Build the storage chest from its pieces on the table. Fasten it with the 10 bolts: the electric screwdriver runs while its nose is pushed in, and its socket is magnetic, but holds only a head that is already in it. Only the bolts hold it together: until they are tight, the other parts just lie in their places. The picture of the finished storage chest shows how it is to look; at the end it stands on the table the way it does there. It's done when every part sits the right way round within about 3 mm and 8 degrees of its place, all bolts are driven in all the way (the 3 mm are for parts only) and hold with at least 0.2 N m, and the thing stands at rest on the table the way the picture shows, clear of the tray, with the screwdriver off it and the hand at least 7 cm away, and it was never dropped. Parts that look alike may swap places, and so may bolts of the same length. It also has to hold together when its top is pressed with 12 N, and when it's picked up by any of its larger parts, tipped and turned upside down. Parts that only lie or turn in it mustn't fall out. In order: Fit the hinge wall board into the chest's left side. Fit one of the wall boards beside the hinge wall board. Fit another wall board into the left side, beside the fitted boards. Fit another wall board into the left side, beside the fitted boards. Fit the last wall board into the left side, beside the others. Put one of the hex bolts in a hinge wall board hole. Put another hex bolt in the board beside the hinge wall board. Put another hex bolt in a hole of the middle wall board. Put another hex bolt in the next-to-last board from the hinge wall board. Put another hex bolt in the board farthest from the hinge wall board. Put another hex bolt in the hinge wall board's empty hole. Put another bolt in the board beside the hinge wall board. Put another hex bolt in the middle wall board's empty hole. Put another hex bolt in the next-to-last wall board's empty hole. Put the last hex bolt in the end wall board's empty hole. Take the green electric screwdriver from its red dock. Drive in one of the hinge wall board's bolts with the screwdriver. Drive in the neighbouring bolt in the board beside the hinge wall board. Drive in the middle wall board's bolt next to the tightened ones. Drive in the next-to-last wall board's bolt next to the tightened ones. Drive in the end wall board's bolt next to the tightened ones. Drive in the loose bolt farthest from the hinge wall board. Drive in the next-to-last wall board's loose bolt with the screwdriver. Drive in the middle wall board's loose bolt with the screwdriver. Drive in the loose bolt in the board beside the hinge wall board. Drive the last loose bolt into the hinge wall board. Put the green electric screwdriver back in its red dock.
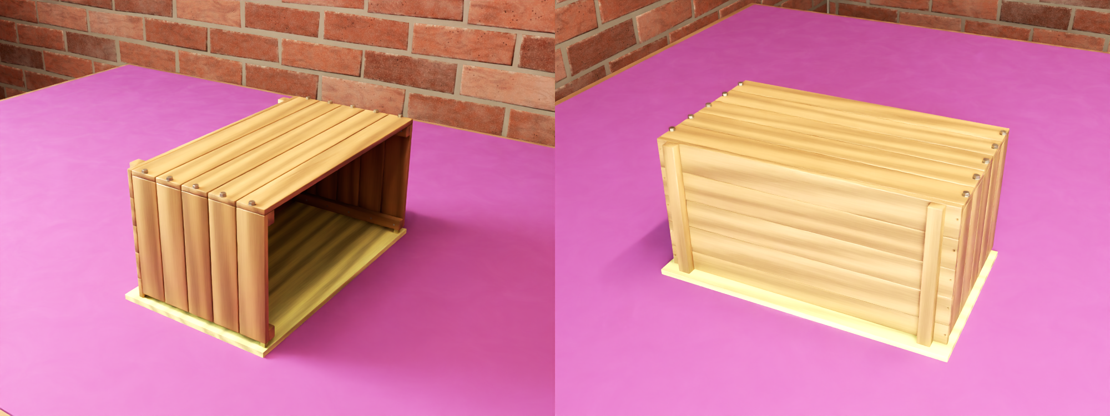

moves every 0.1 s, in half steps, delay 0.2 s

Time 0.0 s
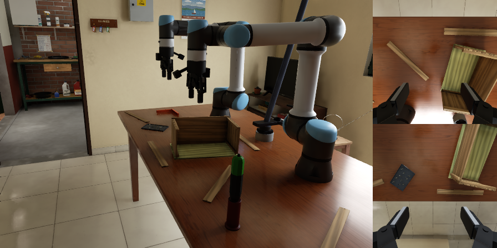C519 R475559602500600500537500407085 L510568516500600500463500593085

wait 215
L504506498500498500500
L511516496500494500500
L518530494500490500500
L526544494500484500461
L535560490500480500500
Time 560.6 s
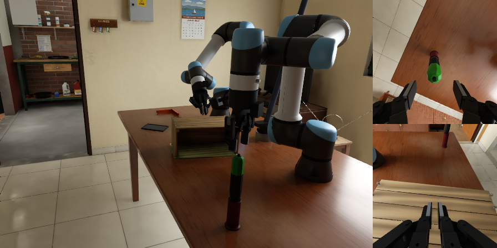C519 R524595564515565426402498478010 L537577421501600501562499578064

R500508500
R500502500500500500500
R500500500
hold
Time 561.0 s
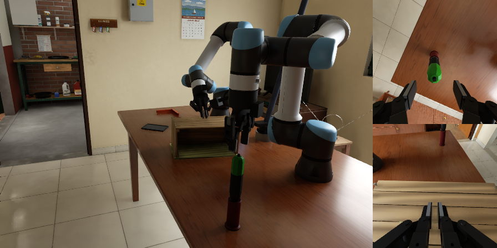C519 R524598564515564425402500480010 L537577421501600501562499578064

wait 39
L501506498499494502500
L501516498499486502500
L500532500500480503500
L500548500500478503500
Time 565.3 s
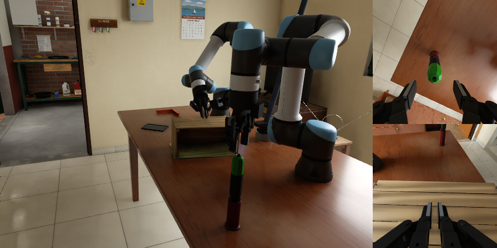C519 R524598564515565425402500480010 L537579421500600500558500581064

L498558499500484500500
L497562497500492500500
L500556497
L501546498
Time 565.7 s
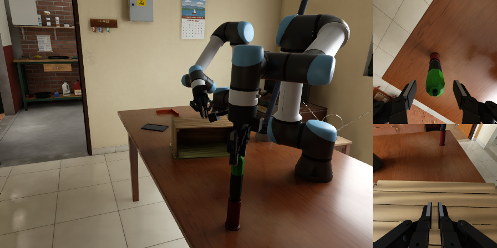C519 R524598564515565425402500480010 L537591421499600501548500588064

L500530500
L499518502
L499506502
hold
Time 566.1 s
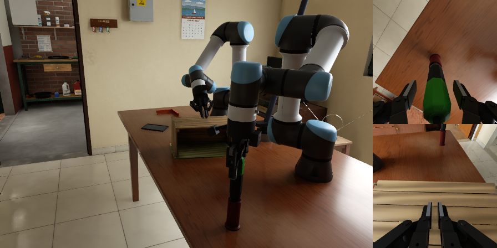C519 R524598564515565425402500480010 L537598421499600501548500588064

hold
L500500500500500500460
L500500500500500500460
L500500500500500500460
L502500501500500500490
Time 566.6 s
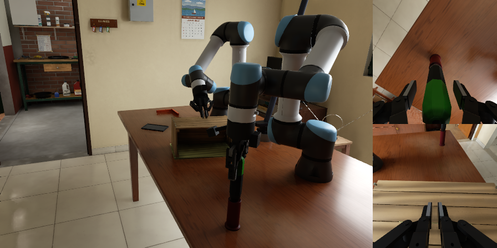C519 R524598564515565425402500480010 L537598421499600500548500588034

L501502498500500500490
L501502498500500500490
hold
hold
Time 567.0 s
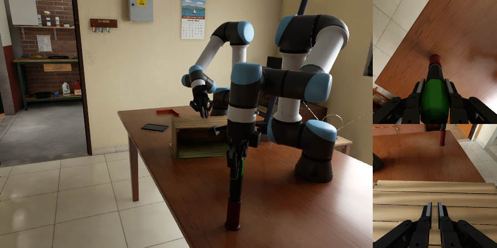C519 R524598564515565425402500480010 L537598421499600501548500588034

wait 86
L498500499
L498498499
L501492498
L501482498
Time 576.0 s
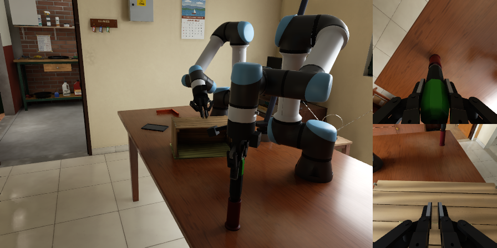C519 R524598564515565425402500480010 L537598421499600501548499588034

L501468498
L501454498
L501444498
L500434500
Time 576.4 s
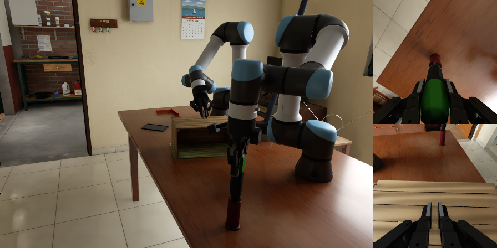C519 R524598564515565425402500480010 L537592421499600500548500588034

L500426503
L500418506
L501416511
L503420524
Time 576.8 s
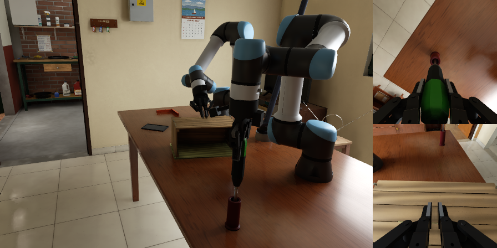C519 R524598564515565425402500480010 L537579421499600500548500588034

L507430541500502500500
L509438557
L508446573500502500500
L511452583
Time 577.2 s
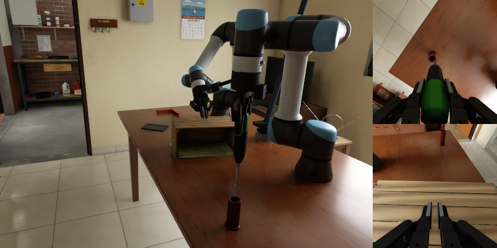C519 R524598564515565425402500480010 L539561430499600500549501587034

L511456589500504500500
L511462591
L513470593503502500500
L513476595503504500500
